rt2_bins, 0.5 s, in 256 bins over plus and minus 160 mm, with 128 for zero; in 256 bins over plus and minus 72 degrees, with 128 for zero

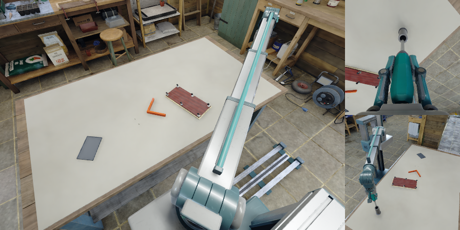R 566 -854 279, -1 1 -100, -80 -61 0, 28. Base. Camera 18 130 902, 51 -33 -79, -54 -84 0

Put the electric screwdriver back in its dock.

0 127 128 117 128 128 128 255 128 128 128
